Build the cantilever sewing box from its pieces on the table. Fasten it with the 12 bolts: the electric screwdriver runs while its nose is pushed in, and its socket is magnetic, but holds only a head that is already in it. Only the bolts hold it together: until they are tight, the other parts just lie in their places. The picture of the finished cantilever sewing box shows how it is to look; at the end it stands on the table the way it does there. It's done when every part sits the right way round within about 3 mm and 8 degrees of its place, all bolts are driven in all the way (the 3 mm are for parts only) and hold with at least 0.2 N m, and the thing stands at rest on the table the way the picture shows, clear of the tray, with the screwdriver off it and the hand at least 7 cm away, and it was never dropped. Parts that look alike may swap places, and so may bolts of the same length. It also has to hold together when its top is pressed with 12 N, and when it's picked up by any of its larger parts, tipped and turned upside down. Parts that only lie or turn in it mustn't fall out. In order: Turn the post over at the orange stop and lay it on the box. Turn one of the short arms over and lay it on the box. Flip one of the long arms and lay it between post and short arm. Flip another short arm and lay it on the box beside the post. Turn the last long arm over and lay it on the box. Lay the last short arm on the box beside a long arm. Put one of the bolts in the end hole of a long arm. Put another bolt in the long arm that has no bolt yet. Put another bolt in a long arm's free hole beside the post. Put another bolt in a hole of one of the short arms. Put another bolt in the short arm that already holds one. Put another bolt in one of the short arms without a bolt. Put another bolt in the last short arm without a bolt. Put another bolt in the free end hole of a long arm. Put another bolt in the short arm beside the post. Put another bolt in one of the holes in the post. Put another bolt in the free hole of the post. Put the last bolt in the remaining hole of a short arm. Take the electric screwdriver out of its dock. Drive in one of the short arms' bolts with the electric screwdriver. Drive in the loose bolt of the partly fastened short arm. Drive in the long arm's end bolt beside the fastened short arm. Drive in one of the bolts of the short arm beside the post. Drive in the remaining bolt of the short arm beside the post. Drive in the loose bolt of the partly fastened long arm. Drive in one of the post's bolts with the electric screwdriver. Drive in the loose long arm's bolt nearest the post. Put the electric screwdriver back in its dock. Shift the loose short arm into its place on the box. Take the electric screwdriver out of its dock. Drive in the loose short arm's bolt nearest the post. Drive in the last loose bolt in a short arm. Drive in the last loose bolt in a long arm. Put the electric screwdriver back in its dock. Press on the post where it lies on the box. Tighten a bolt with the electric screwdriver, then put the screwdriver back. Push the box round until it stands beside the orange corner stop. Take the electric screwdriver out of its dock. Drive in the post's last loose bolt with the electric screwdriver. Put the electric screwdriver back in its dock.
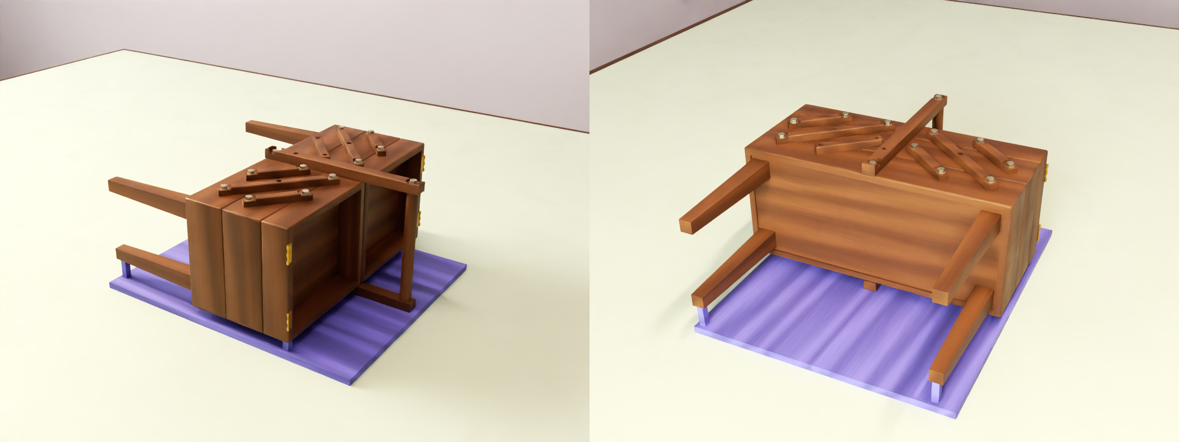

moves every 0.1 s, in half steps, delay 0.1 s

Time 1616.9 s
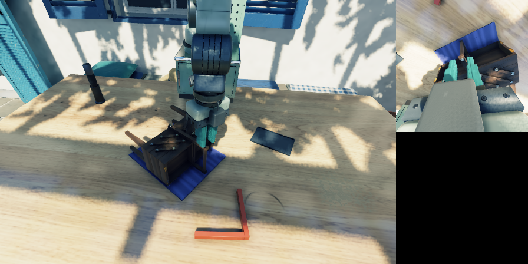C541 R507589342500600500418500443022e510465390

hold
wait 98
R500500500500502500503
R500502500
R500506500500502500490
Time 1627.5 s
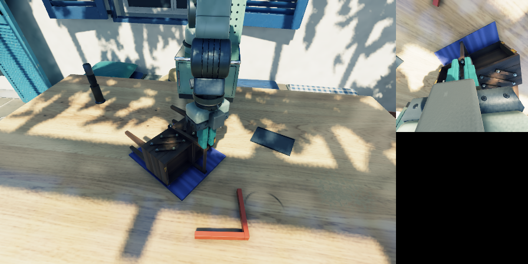C541 R507591342500600499416500445013e510466389

R500506500
R500504500
R500504500
hold
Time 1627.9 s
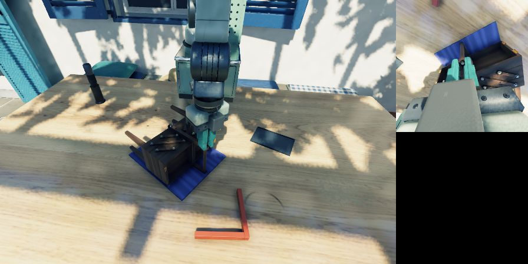C541 R507593342500600500416500446013e509467388

R500502500
hold
hold
hold
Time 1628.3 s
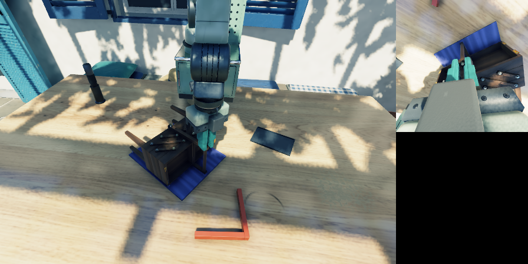C541 R507593342500600499416500446013e509467388

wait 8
R499502498
hold
hold
R500502500
hold
hold
hold
hold
hold
hold
hold
R500502500500502500487
hold
R500502500500500500500
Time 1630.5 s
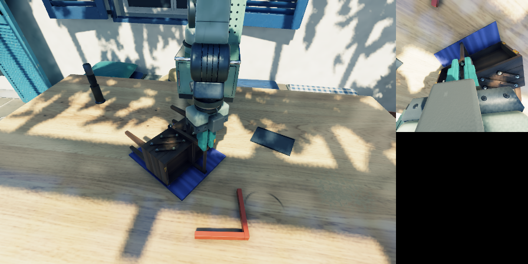C541 R507593341500600499416500446009e510467388

hold
R500500500
hold
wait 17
R500500500500496500500
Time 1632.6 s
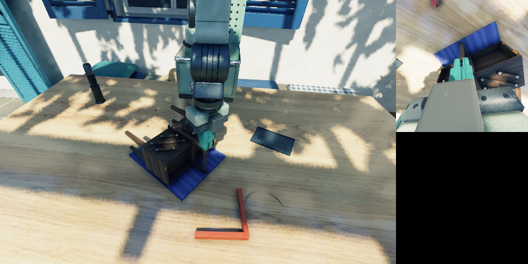C541 R507593341500600500416500446005e510467388

R500500500500484500500
R500500500500472500500
R500500500500468500500
R500500500500468500500
